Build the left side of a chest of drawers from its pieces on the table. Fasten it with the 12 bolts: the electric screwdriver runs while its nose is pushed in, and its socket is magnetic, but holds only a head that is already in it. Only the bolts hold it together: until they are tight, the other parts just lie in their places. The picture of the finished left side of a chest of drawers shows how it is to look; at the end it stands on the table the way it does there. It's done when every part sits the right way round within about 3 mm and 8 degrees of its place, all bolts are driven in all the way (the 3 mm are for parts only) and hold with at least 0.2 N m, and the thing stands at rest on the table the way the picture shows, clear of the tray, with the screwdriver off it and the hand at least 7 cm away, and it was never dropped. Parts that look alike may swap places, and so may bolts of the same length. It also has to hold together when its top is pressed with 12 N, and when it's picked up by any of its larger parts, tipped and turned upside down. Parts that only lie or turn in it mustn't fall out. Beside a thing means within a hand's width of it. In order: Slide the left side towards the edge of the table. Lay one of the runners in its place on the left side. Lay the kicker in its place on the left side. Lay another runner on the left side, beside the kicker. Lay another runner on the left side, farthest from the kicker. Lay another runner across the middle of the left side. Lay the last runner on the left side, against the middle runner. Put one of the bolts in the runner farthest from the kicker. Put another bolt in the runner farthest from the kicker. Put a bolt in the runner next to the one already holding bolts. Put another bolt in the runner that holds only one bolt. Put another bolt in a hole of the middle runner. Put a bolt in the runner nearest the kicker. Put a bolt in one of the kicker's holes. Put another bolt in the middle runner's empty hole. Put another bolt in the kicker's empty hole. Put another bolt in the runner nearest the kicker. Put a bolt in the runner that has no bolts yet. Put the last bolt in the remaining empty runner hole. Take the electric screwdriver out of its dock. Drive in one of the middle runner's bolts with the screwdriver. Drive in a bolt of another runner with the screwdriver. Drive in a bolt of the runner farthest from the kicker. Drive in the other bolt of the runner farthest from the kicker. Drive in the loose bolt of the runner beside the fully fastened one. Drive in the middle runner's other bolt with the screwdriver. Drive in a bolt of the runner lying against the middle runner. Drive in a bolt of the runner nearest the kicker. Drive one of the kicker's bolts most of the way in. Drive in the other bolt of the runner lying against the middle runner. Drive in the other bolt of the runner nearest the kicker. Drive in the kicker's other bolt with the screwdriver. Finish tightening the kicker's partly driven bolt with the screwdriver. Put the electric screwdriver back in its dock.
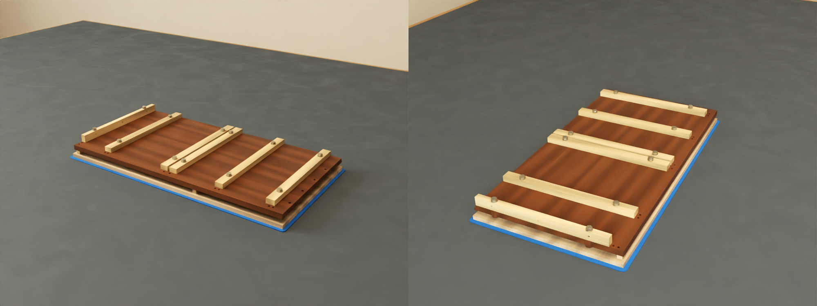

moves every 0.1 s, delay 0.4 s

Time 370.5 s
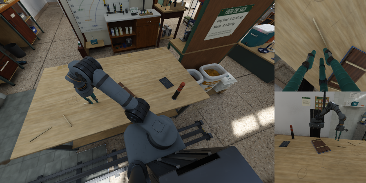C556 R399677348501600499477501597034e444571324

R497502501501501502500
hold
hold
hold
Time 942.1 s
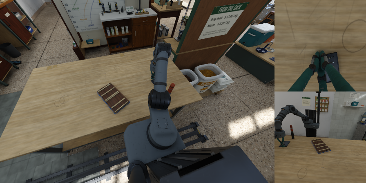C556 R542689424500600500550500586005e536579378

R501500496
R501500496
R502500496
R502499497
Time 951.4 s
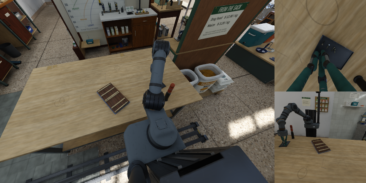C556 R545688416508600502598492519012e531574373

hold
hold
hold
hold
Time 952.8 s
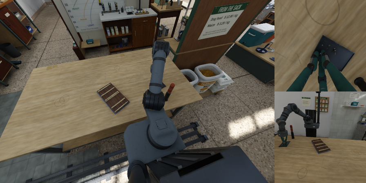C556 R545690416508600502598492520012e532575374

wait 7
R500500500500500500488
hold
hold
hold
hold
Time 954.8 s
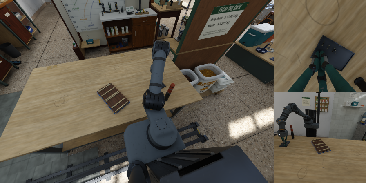C556 R545690416508600502598492520004e532575373

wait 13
R499496500
R497489499
R490482496499497500500
R479478491499491501500
R469479487498482501500
R465484484496471502500
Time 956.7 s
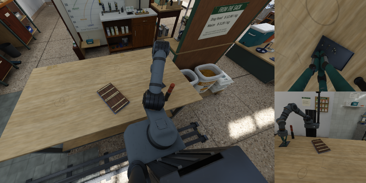C556 R545688416508600502598492519004e531573372

R464490484495463503500
R465494484495460504500
R466495484495460506500
R466496484495460507500
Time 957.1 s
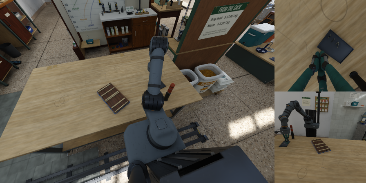C556 R531679410506600501586495551004e524565367

R467496485496460508500
R467497485497461509500
R466497484497461511500
R466498484498461513500
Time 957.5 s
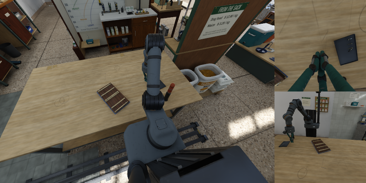C556 R516676403499600496541504591004e519562365

R465498485499462514500
R464497484500462516500
R463496484500463517500
R463497484501464519500
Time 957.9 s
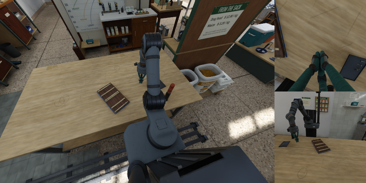C556 R502675396488599489483509598004e515560364

R463498484502465521500
R463498484503466523500
R462497483504468525500
R461498482505470527500
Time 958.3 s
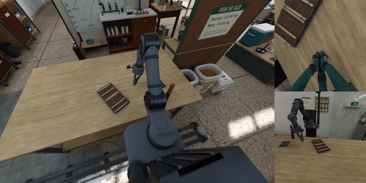C556 R485674389473594479433497574004e513562365

R460499483505471529500
R459499483506473531500
R458499483507476532500
R457499483508479534500
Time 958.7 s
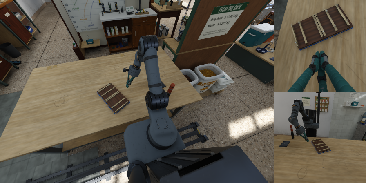C556 R471673383456584468414470540004e512566368

R456500482508482536500
R455502481508485537500
R456505482507488533500
R460509482505493526500
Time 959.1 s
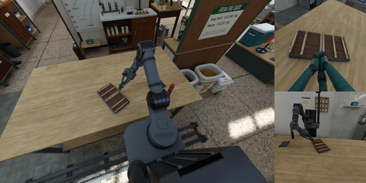C556 R451672374434559454433425500004e509578375

R468513485503497517500
R480517490
R492515496501500502500
R498508499
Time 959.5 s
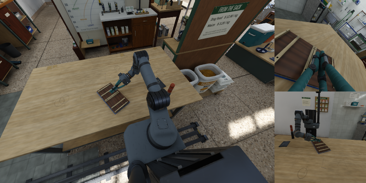C556 R433675366422532446472405484004e502598379

hold
hold
hold
hold
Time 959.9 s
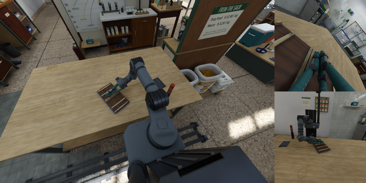C556 R429680364421529446476404483004e498606379

hold
hold
hold
hold
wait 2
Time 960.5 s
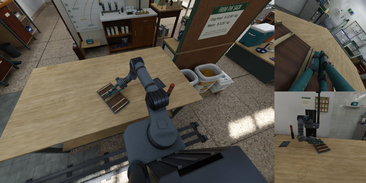C556 R429680364421529446476404483004e497605379

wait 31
R499500498
R498501495
R497502492
R497502490
R497503489
R497503489
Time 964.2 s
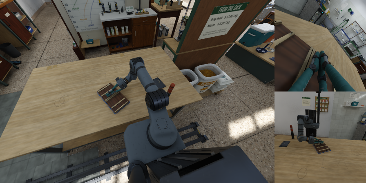C556 R429680363421529446476404483004e497605379

R498504492
R499505495
hold
hold
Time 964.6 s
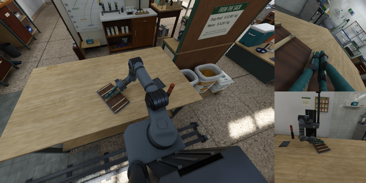C556 R427681359421529446476404483004e495605378

hold
hold
hold
hold
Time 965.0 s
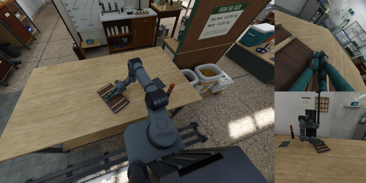C556 R427682357421530446476404483004e494606378

hold
hold
hold
hold
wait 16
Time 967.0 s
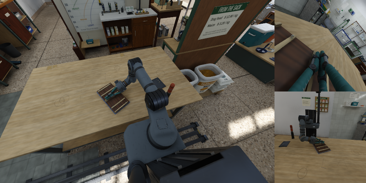C556 R427682357421530446476404483004e494606378

hold
hold
hold
hold
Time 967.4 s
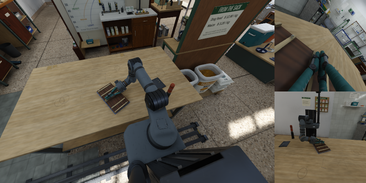C556 R427682357421530446476404483004e494606378

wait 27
R501500500
hold
hold
hold
hold
hold
hold
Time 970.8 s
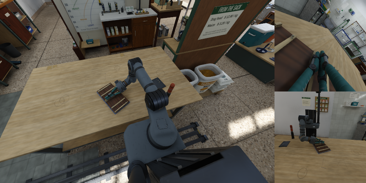C556 R427682357421530446476404483004e494606378

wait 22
R500502499
R500504500
R500504500
hold
hold
hold
hold
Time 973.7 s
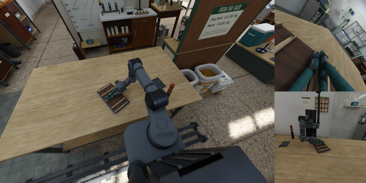C556 R427684357421529446476404483004e494607378

hold
hold
hold
hold
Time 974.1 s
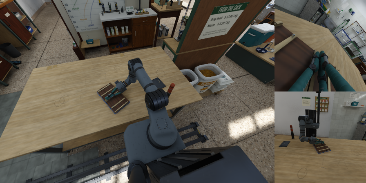C556 R427684357421529446476404483004e494607378

hold
hold
hold
hold
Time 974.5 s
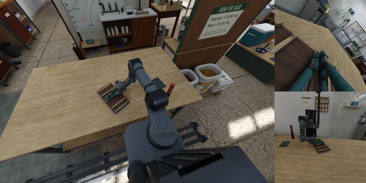C556 R427684357421529446476404483004e494607378

hold
hold
hold
hold
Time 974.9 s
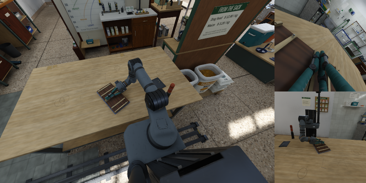C556 R427684357421529446476404483004e494607378

hold
hold
hold
hold
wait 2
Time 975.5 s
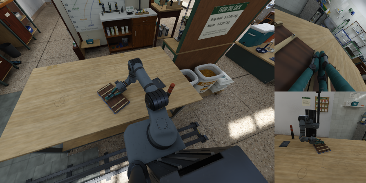C556 R427684357421529446476404483004e494607378

hold
hold
hold
hold
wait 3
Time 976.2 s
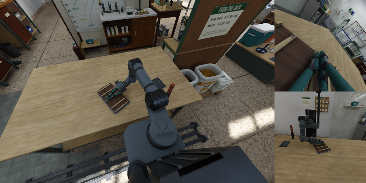C556 R427684357421529446476404483004e494607378

hold
hold
hold
hold
hold
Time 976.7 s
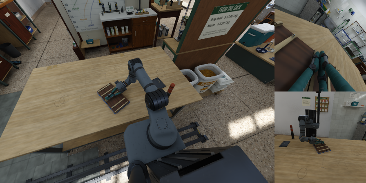C556 R427684357421529446476404483004e494607378

hold
hold
hold
hold
hold
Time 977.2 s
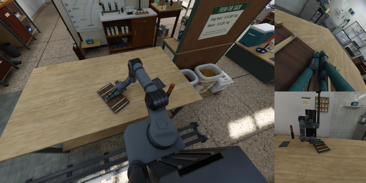C556 R427684357421529446476404483004e494607378

hold
hold
hold
hold
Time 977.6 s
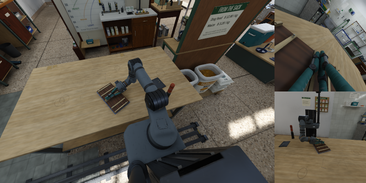C556 R427684357421529446476404483004e494607378

hold
hold
hold
hold
hold
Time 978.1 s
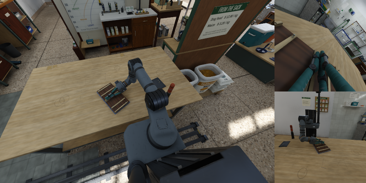C556 R427684357421529446476404483004e494607378

hold
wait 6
R500500500500500500514
R500499500500500500503
R500499500500500500507
